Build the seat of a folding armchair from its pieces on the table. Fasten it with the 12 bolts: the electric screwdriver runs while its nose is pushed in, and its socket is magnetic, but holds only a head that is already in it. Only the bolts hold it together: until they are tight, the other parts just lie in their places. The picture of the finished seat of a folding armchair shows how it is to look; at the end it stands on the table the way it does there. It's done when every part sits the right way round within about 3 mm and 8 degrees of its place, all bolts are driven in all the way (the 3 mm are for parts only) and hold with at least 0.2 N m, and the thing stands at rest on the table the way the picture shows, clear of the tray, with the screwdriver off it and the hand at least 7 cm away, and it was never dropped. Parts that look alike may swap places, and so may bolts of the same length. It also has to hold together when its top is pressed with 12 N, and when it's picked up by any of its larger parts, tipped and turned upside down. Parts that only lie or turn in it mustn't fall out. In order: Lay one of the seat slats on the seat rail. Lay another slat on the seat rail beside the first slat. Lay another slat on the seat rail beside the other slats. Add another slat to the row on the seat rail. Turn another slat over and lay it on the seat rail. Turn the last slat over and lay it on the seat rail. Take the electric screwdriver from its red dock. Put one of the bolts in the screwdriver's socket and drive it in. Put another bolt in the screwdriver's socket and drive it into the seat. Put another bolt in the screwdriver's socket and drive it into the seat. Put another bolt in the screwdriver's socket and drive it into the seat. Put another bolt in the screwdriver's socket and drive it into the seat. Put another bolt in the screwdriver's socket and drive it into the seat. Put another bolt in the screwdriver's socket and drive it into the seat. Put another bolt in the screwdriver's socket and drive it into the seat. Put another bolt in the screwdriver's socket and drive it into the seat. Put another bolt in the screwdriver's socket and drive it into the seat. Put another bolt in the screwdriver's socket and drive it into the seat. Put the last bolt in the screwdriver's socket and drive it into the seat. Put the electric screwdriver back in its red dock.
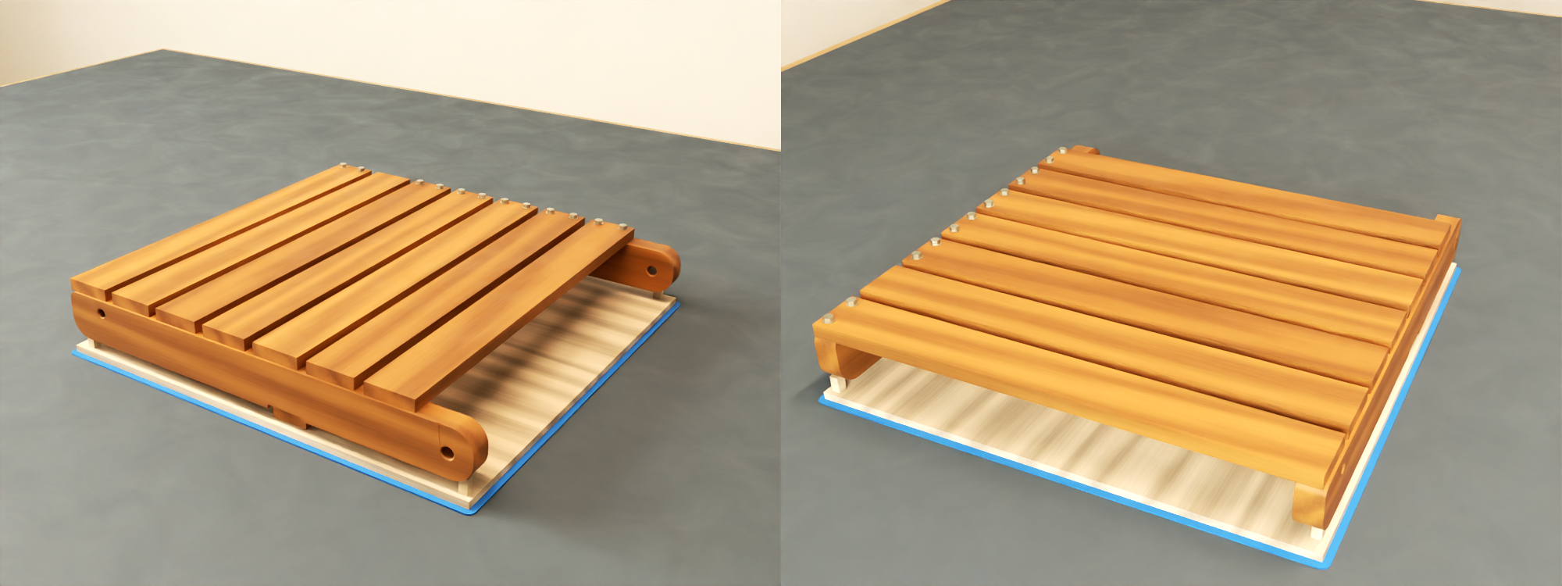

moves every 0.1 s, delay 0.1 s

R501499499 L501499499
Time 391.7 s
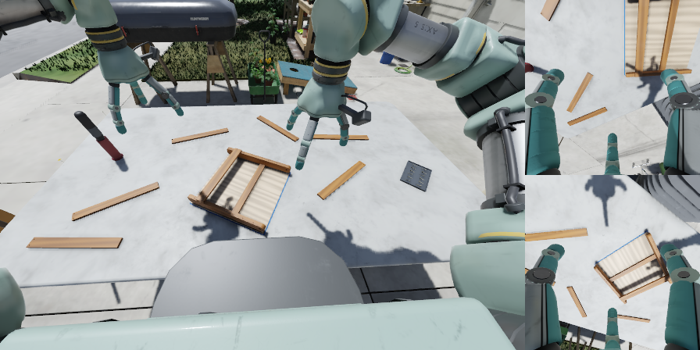C551 R529569333500600499400500494142t500418647i571541647m429541647e595529317 L422563358500600499600500506142t500582647i571459647m429459647e391514295 E497551

hold
hold
L500498498
hold
hold
hold
hold
L501499499
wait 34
B500504501
B499511502
B498519503
R495498498 B497526505
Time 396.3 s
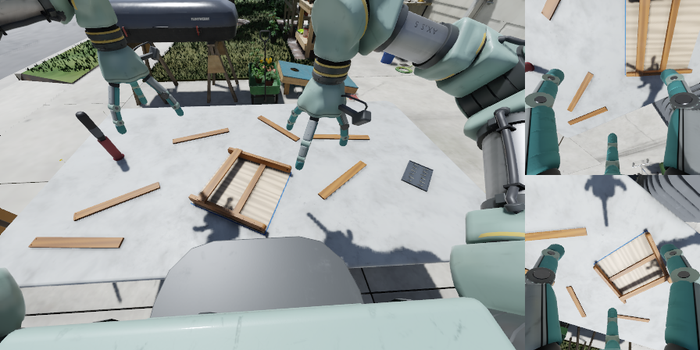C551 R528569333499600499400499494142t500418647i571541647m429541647e593529317 L422563358500600499600500506142t500582647i571459647m429459647e390514295 E497551

B496534507
B495541508
B495547509
B495552510
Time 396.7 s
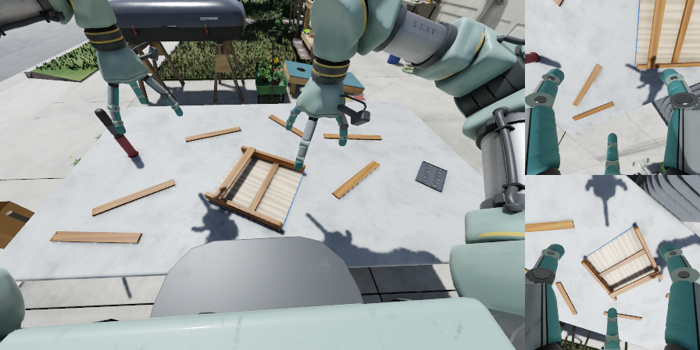C551 R528569333500600499400500494142t500418647i571541647m429541647e593529317 L421563357500600499600500506142t500582647i571459647m429459647e390514295 E497551

B494557511
B493561512
B493564512
B492566513
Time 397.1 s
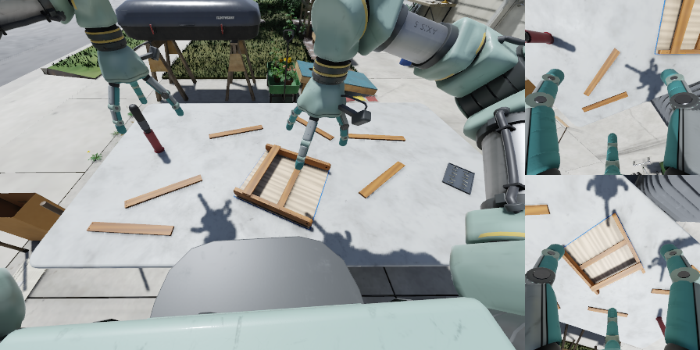C551 R528569333500600499400500494142t500418647i571541647m429541647e590529316 L422563358500600499600500506142t500582647i571459647m429459647e387514294 E497551

B492567513
B492568513
B493568513
B493566513
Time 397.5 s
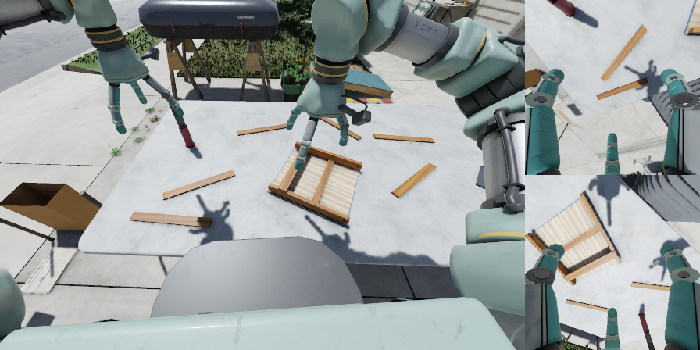C551 R529569333500600499400500494142t500418647i571541647m429541647e595529317 L422563358500600499600500506142t500582647i571459647m429459647e391514295 E497551

B493563512
B493560511
B494556511
B494550510
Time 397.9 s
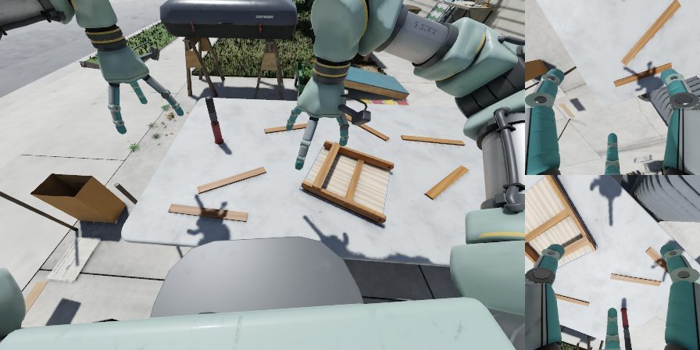C551 R529569333500600499400500494142t500418647i571541647m429541647e595529317 L422563358501600499600499506142t500582647i571459647m429459647e392514295 E497551

B495544509
B496539507
B497532506
B497524505
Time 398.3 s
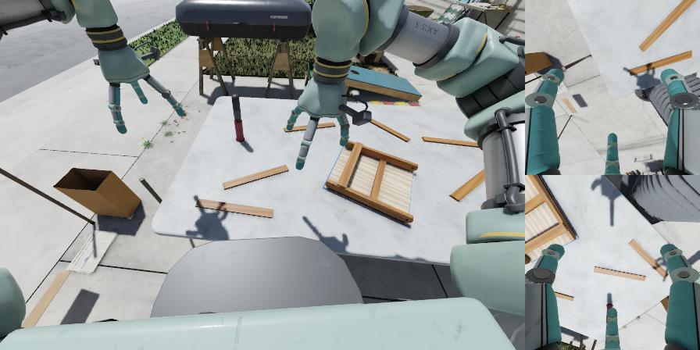C551 R529569333500600499400500494142t500418647i571541647m429541647e596529317 L422563358501600500600499506142t500582647i571459647m429459647e392514295 E497551

B498517504
B499509501
hold
hold
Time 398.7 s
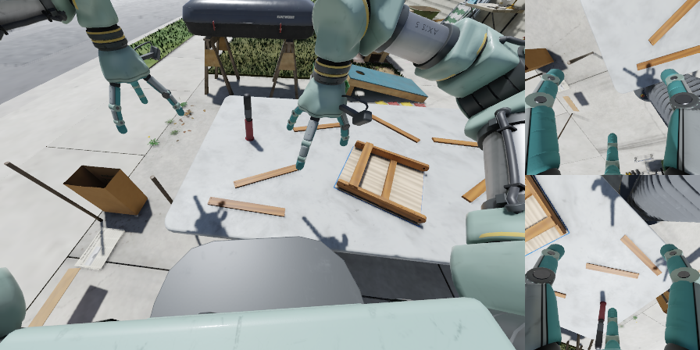C551 R529569333500600499400500495142t500418647i571541647m429541647e596529317 L423563358501600499600499506142t500582647i571459647m429459647e392514295 E497551

hold
hold
hold
hold
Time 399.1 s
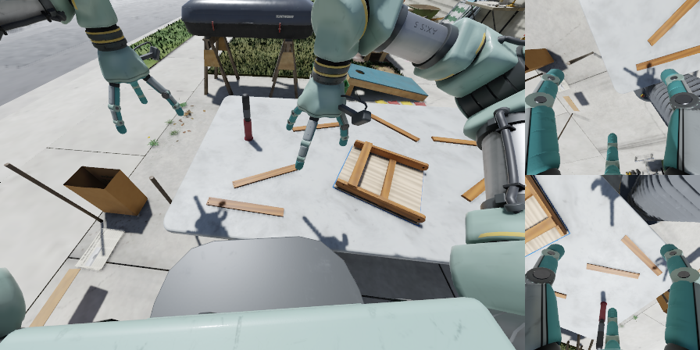C551 R528569333500600499400500494142t500418647i571541647m429541647e594529317 L422563358500600499600500506142t500582647i571459647m429459647e390514295 E497551

hold
hold
hold
hold
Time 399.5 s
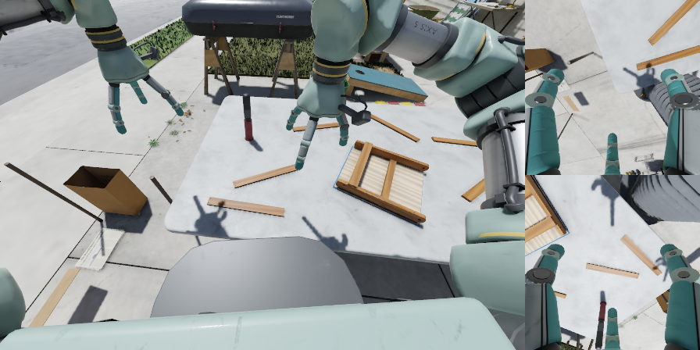C551 R529569333500600499400500494142t500418647i571541647m429541647e595529317 L422563358500600499600500506142t500582647i571459647m429459647e391514295 E497551

hold
hold
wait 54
Rt500502500i498499500m502499500
R499504498500497500500t500505502i494497503m506497503
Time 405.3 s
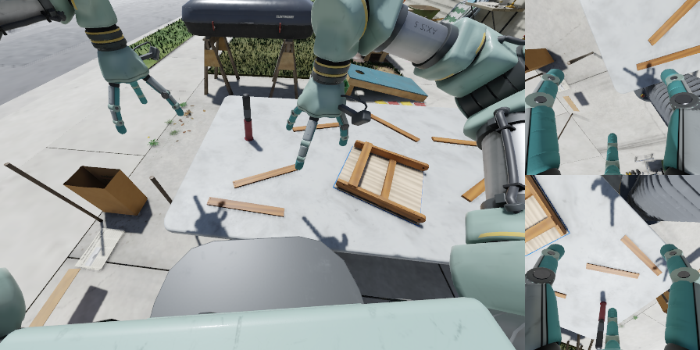C551 R529569333500600499400500494142t500418647i571541647m429541647e595529317 L422563358500600499600500506142t500582647i571459647m429459647e391514295 E497551

R497511497500493500500t500514504i483490505m517490505
R492524496500484500500t500522504i471483505m529483505
R488536494500477500500t500527503i464479502m536479502
R485546492500471500500t500520500i473484498m527484498
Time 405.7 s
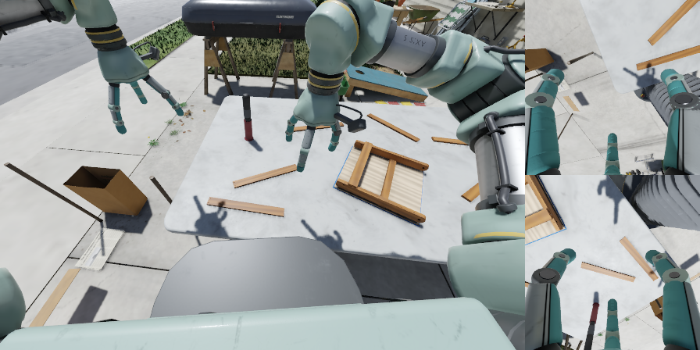C551 R527575333500600499402500481100t500437651i548528652m452528652e594532318 L422563358500600499600500506142t500582647i571459647m429459647e391514295 E497551

R485550491500468500500t500516498i480488495m520488495
R485552491500466500500t500518493i481489487m519489487
R484552491500466501500t500523490i482490487m518490487
R484552490500467501500t500525489i484491488m516491488
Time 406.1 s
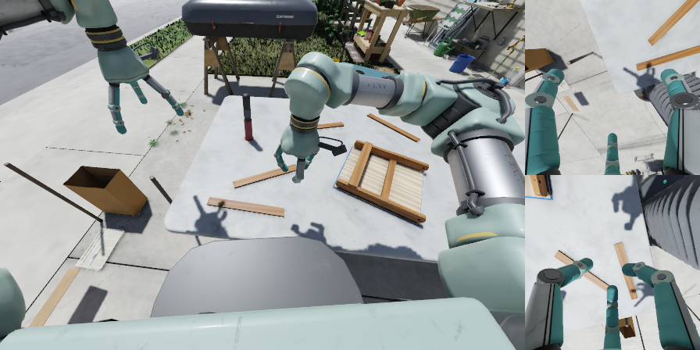C551 R521595329501600499419500442036t500463647i518510643m482510643e591542321 L422563358500600499600500506142t500582647i571459647m429459647e391514295 E497551

R485552490501467501500t500520487i488493486m512493486
R486552490501467500500t500508492i497498492m503498492
R486552490500467500500t500496498i507504497m493504497
R487551491500468500500t500487501i520513504m480513504
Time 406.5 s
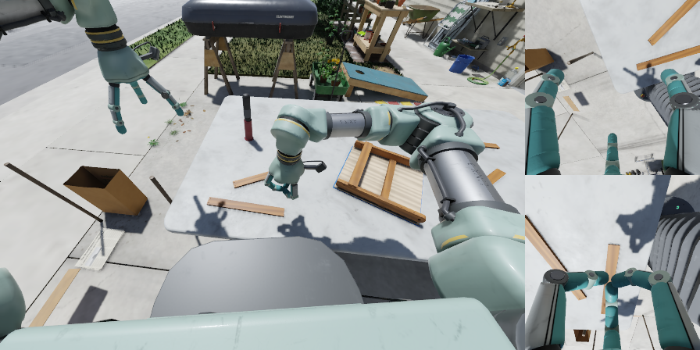C551 R515615326501600499451500413005t500485634i507503630m492503630e586553323 L422563358500600499600500506142t500582647i571459647m429459647e391514295 E497551

R489549493500471501500t500479506i524515510m476515510
R490542496501480501500t500484504
R489534499
R490524501
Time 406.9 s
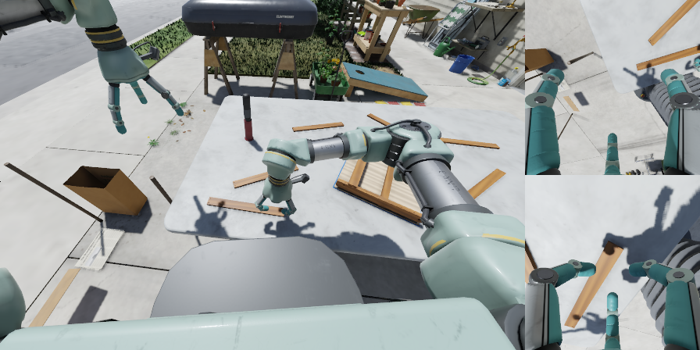C551 R511633324501600500483500401055t500464639i531518639m469518639e581563324 L422563358500600499600500506142t500582647i571459647m429459647e391514295 E497551

R493515501500500500500
R497507500
hold
hold
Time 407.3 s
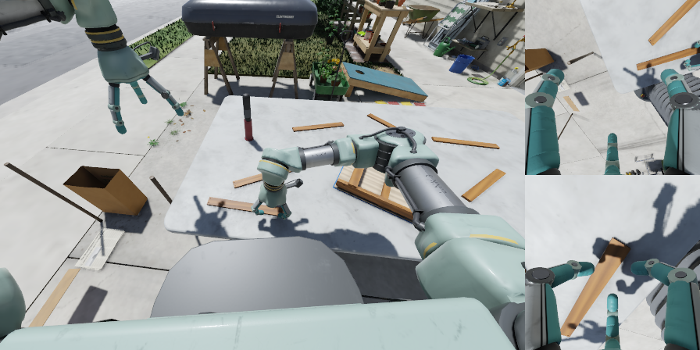C551 R508639325501600499484500401058t500463639i532519640m468519640e577568324 L422563358500600499600500506142t500582647i571459647m429459647e391514295 E497551

Rt500499501
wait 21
R499499499
R495499500
R489500501
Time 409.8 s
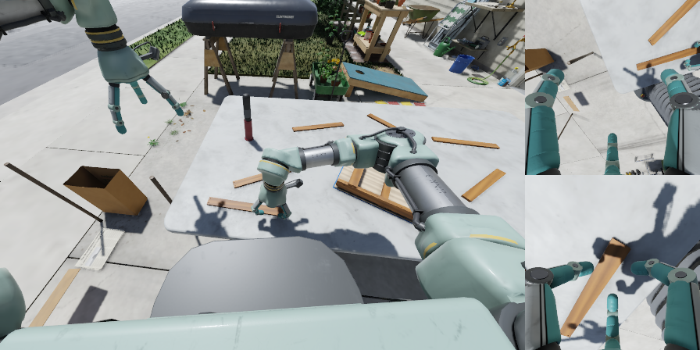C551 R508639325501600499483500401059t500462640i532519640m468519640e577568324 L422563358500600499600500506142t500582647i571459647m429459647e391514295 E497551

R480500503
R471501503
R466501504
R463502505
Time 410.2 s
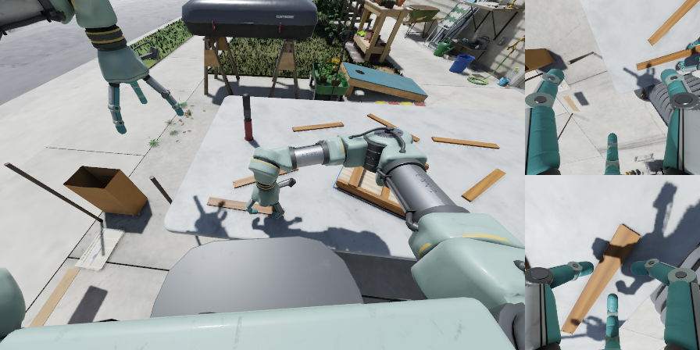C551 R501640326501600499483500401059t500462640i532519640m468519640e570569326 L422563358500600499600500506142t500582647i571459647m429459647e391514295 E497551

R462502506
R462503506
R473505504501499501500
R486506502
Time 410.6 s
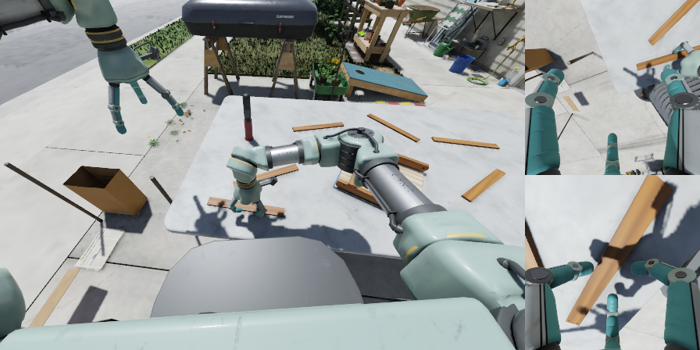C551 R487641328501600499483499401059t500462640i532519640m468519640e555570327 L422563358500600499600500506142t500582647i571459647m429459647e391514295 E497551

R497506500
R501504500
hold
hold
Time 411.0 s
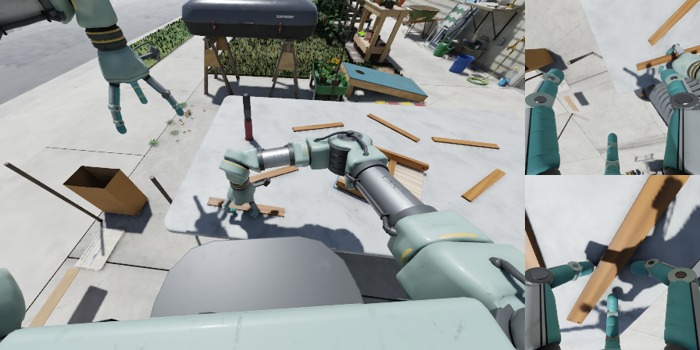C551 R483644329501600500484500401059t500462640i532519640m468519640e552572326 L422563358500600499600500506142t500582647i571459647m429459647e391514295 E497551

R501499499
hold
hold
hold
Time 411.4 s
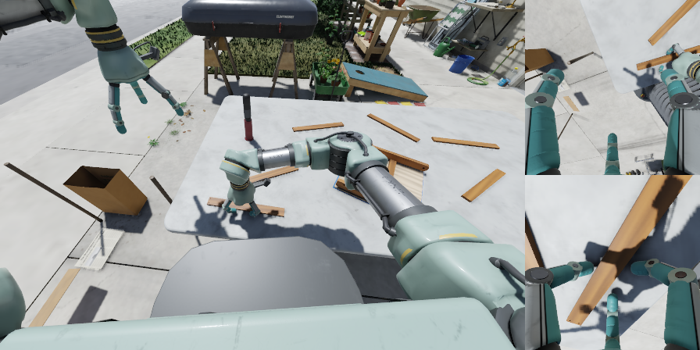C551 R483644329501600500484500401059t500462640i532519640m468519640e552572326 L422563358501600499600500506142t500582647i571459647m429459647e391514295 E497551

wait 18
R501499499
R501500499
R501501499
R501502499
R501502499
R501502499
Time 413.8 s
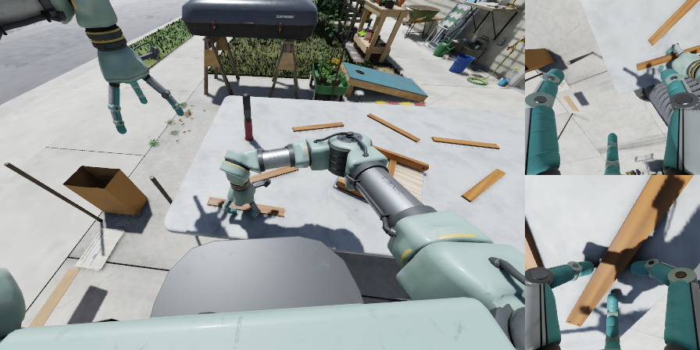C551 R483645329501600500484500401059t500462640i532519640m468519640e552573326 L422563358501600499600500506142t500582647i571459647m429459647e391514295 E497551

R501502499
R501502499
R501502499
R501502500
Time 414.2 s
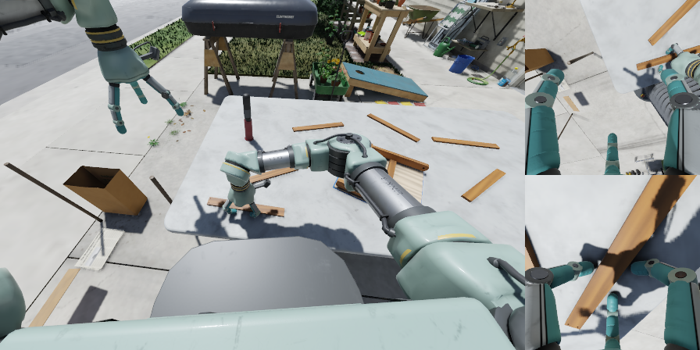C551 R483646329501600500484500401059t500462640i532519640m468519640e552574326 L422563358501600499600500506142t500582647i571459647m429459647e391514295 E497551

R501499499
Ri501500500m499500500
hold
hold
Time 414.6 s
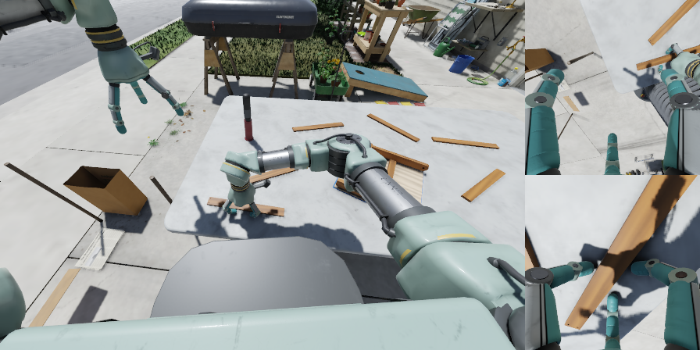C551 R483646329501600500484500401059t500462640i533519640m468519640e552574326 L422563358501600499600500506142t500582647i571459647m429459647e391514295 E497551

hold
Rt500499500
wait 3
Rt500502498i498499497m502499497
R501500500t500502499i498499499m502499499
R501501500t500505499i494497499m506497499
R501501500t500507498i491495498m508495498
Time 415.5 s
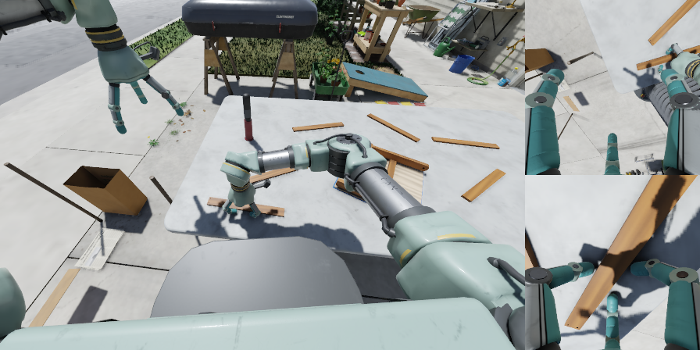C551 R483646329501600500484500401058t500463639i532518638m468518638e552574326 L422563358501600499600500506142t500582647i571459647m429459647e391514295 E497551

R501502498t500505498i494496498m506497498
R501503498t500503499i496497498m504497498
Rt500503499i497498499m503498499
R501503499499500500500i497498498m503498498
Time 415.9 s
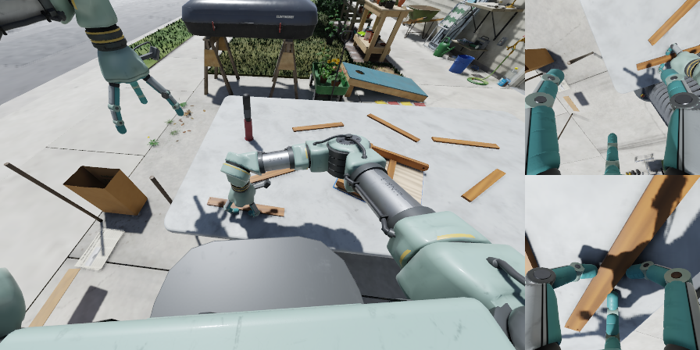C551 R483647330501600500484500401044t500468637i525515637m475515636e552574326 L422563358500600499600500506142t500582647i571459647m429459647e391514295 E497551

R501503498t500504497i498498497m502498497
R501503498t500508495i493495493m507495493
Rt500510494m506495494
R501499499t500509496i496495496m504495496
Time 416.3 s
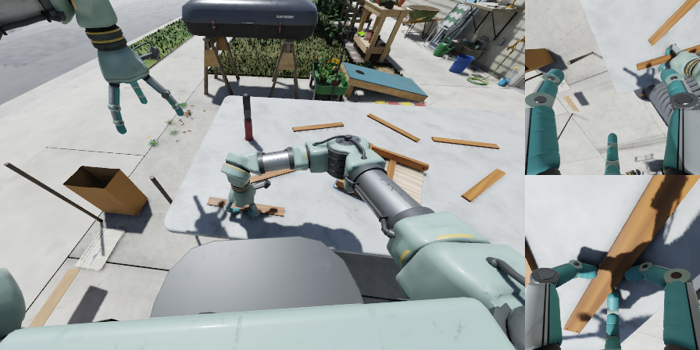C551 R483648330501600500484500401040t500469634i522514634m478514633e552575326 L422563358501600499600500506142t500582647i571459647m429459647e391514295 E497551

R501495499i498495498m502495498
R501490499
R501486499m501495498
R501481499i499494498
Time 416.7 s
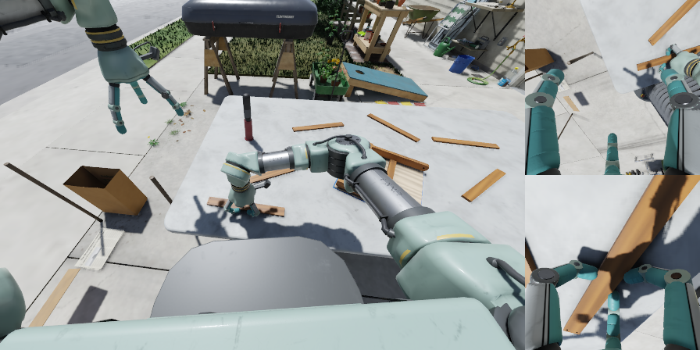C551 R483647329501600499484499401037t500470633i520514632m480514632e552574326 L422563358501600499600500506142t500582647i571459647m429459647e391514295 E497551

R501478499m501494498
R501482500t500509496
Ri500494499
hold
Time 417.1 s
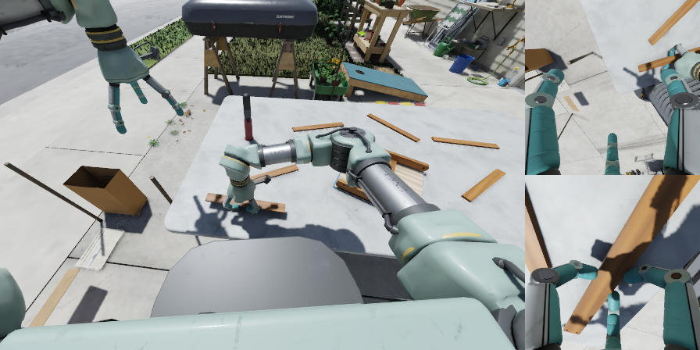C551 R483640329501600499484500401037t500470633i520514632m480514632e552570327 L422563358501600499600500506142t500582647i571459647m429459647e391514295 E497551

Rm500494499
hold
hold
hold
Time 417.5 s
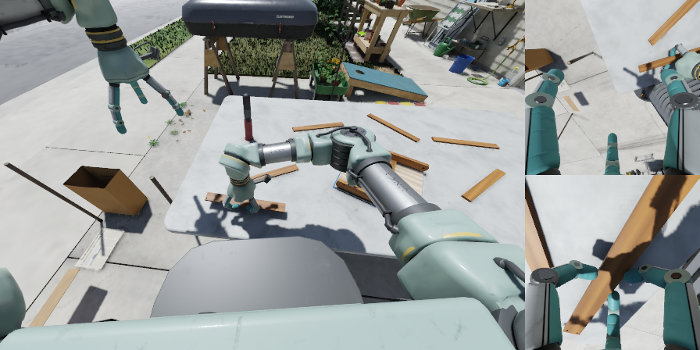C551 R483640329501600499484499401037t500470633i520514632m479514632e552569327 L422563358501600499600500506142t500582647i571459647m429459647e391514295 E497551

Rm500493498
Ri500493499
hold
hold
hold
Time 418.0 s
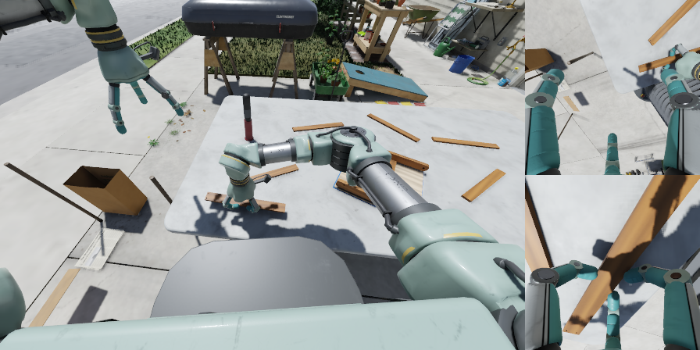C551 R483640329501600499484499401038t500470633i520514632m479514632e552569327 L422563358501600499600500506142t500582647i571459647m429459647e391514295 E497551

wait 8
Rm500494499
hold
hold
Rt500509495
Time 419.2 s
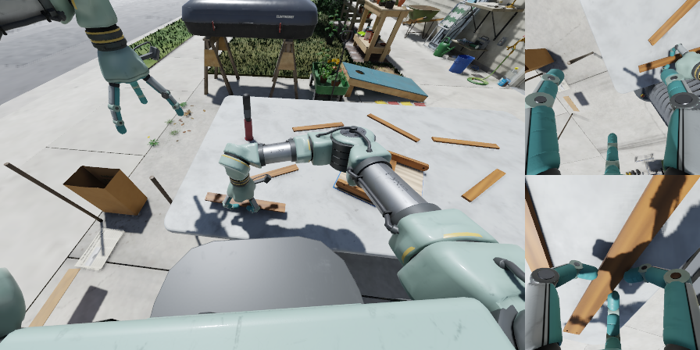C551 R483640329501600499484499401038t500470633i521514632m479514632e552569327 L422563358501600499600500506142t500582647i571459647m429459647e391514295 E497551

hold
Ri500493498
Rt500508497i496495496m504496496
hold
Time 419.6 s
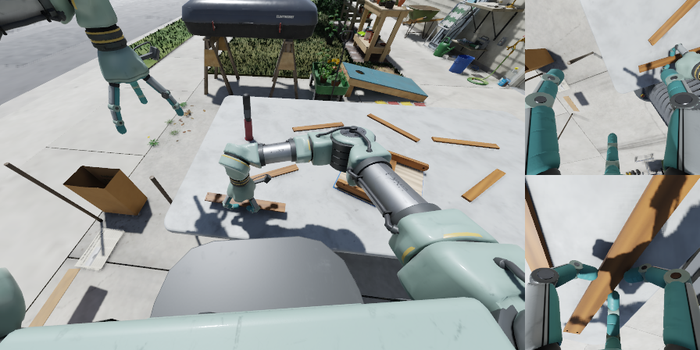C551 R483640329501600499484499401038t500470632i521514632m479514632e552569327 L422563358501600499600500506142t500582647i571459647m429459647e391514295 E497551

hold
Ri497495497m503495498
hold
hold
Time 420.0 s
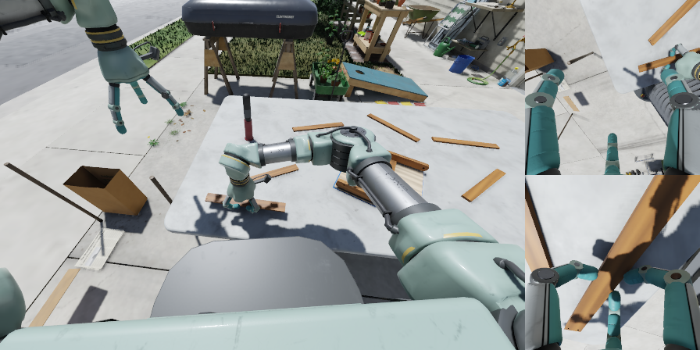C551 R483640329501600499484499401036t500470633i519515631m481515631e552569327 L422563358501600499600500506142t500582647i571459647m429459647e391514295 E497551

hold
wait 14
R501496499
R502490499
R511486502501505501500
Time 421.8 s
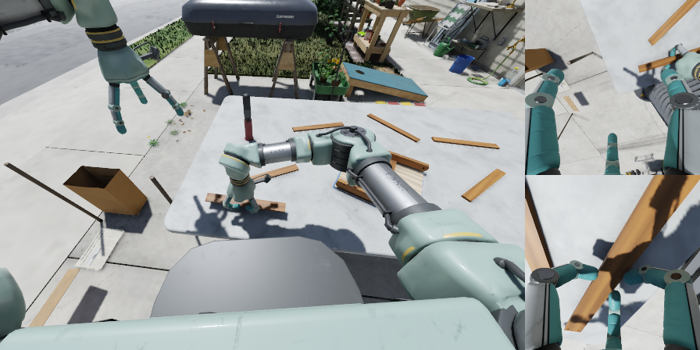C551 R483639329501600499484499401036t500470633i519515631m481515631e552569327 L422563358501600499600500506142t500582647i571459647m429459647e391514295 E497551

R528486506501513502500
R544488509501521502500
R553489510501525503500
R556491511500527503500
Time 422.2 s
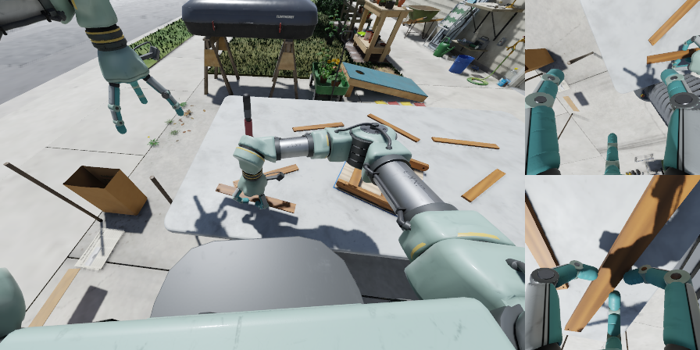C551 R494634332499600501466500406036t500470633i519515631m481515631e563567327 L422563358501600499600499506142t500582647i571459647m429459647e392514295 E497551

R557492512500527503500
R556493512500527503500
R555493511500527504500
R555493511500527504500
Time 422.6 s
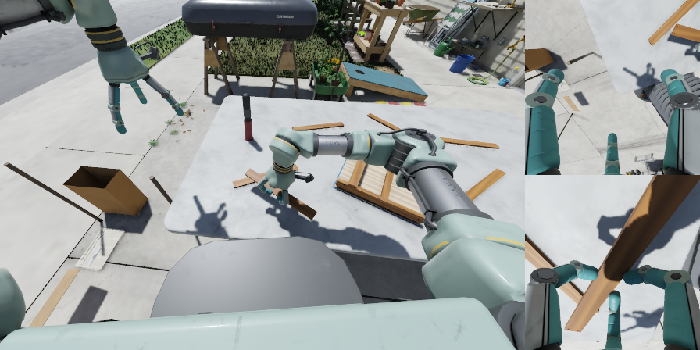C551 R515632337494600502435498424036t500470633i519515631m481515631e584568322 L422563358501600499600500506142t500582647i571459647m429459647e391514295 E497551

R557491511500527504500
R558490511499527504500
R558490510499527504500
R557490510499527504500
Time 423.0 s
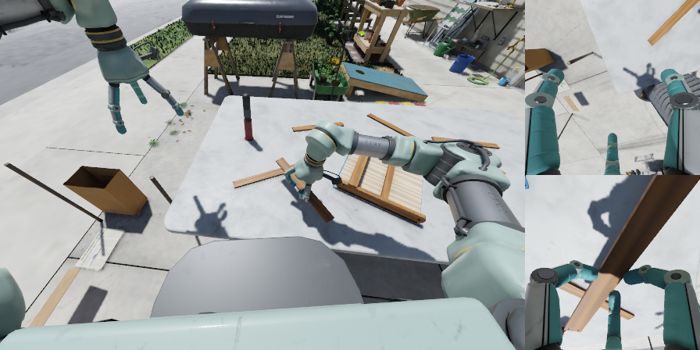C551 R533629341490599504415494448036t500470633i519515631m481515631e604568312 L422563358500600499600500506142t500582647i571459647m429459647e391514295 E497551

R557491512499527504500
R557492513498527504500
R558492512498527505500
R558492511497527505500
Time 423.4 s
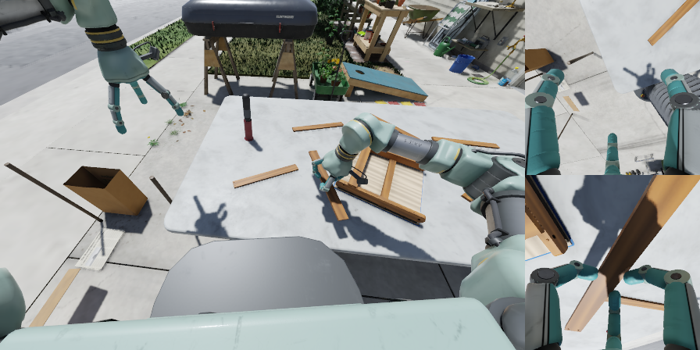C551 R558626347486599507402487486036t500470633i519515631m481515631e619567299 L422563358500600499600500506142t500582647i571459647m429459647e391514295 E497551

R559491512498527505500
R559491512497526505500
R558490512497526505500
R555491510497526505500
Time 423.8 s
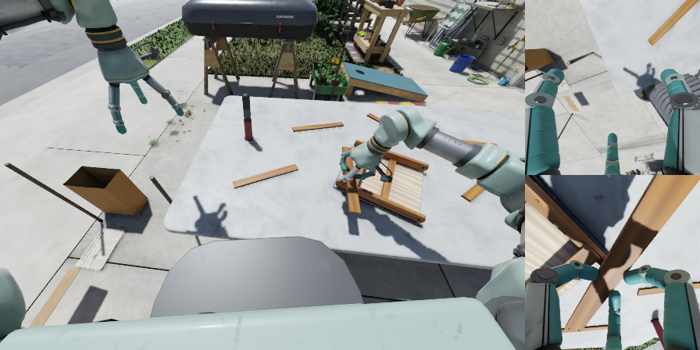C551 R580623352482598508404480522036t500470633i519515631m481515631e628565288 L422563358500600499600500506142t500582647i571459647m429459647e391514295 E497551

R552493508497527505500
R542499505497522504500
R527509503498513502500
R512515502
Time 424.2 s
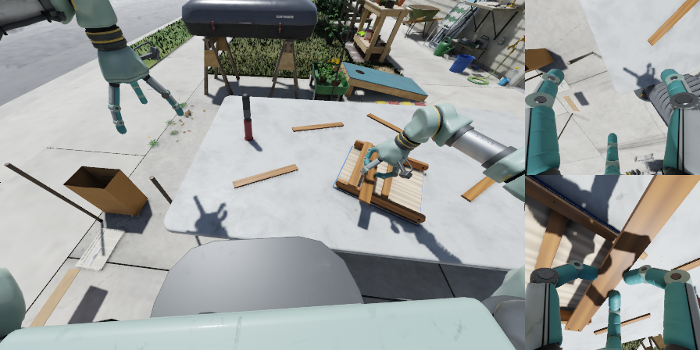C551 R598622356478597510417476551036t500470633i519515631m481515631e632564282 L422563358500600499600500506142t500582647i571459647m429459647e391514295 E497551

R503514500
R499508500501500500500
R498503499
hold
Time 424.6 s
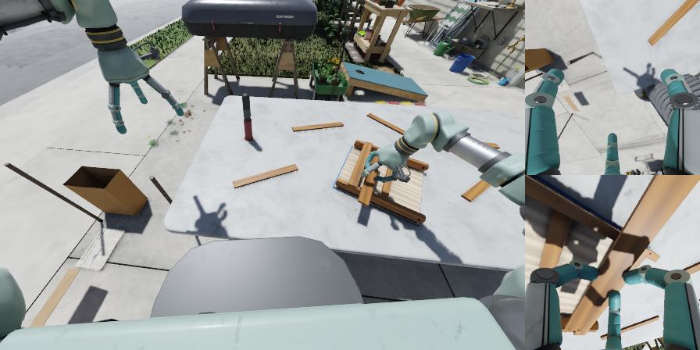C551 R600627357478597511419476553036t500470633i519515631m481515631e632566282 L422563358500600499600500506142t500582647i571459647m429459647e391514295 E497551

hold
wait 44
R500499499
R501500503
R504501508
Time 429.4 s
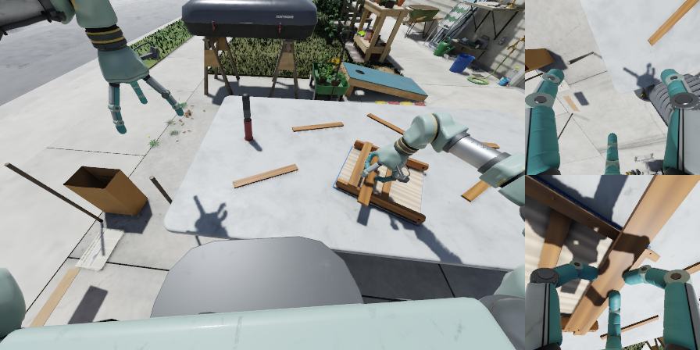C551 R600628357478597511419476553036t500470633i519515631m481515631e632566282 L422563358500600499600500506142t500582647i571459647m429459647e391514295 E497551

R508503517500500499500
R513504524501500498500
R516503530
R518503530501500498500
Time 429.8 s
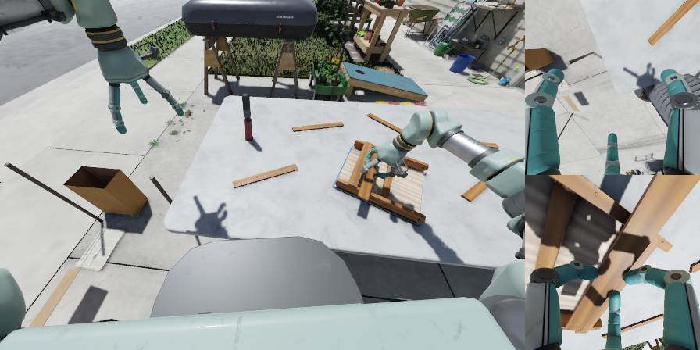C551 R604629364479597511418476553036t500470633i519515631m481515631e629567286 L422563358500600499600500506142t500582647i571459647m429459647e391514295 E497551

R518503528501501497500
R516505523502501497500
R511505515
R505506506501500499500
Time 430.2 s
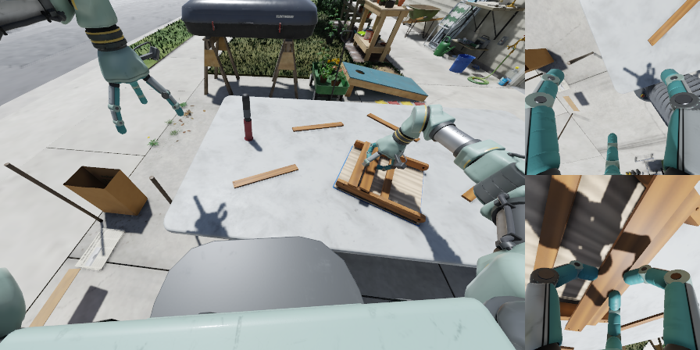C551 R610631374481597512418478553036t500470633i519515631m481515631e622568295 L422563358500600499600500506142t500582647i571459647m429459647e391514295 E497551

R500504501
R499502499
R499500499
hold
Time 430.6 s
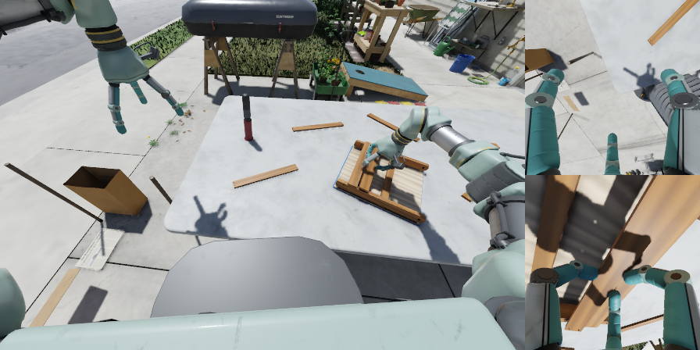C551 R611634376482598513418478553036t500470633i519515631m481515631e621569297 L422563358500600499600500506142t500582647i571459647m429459647e391514295 E497551

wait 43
R499498499500500501500
R500499499499498506500
R501500499498497512500
R501501499498497512500
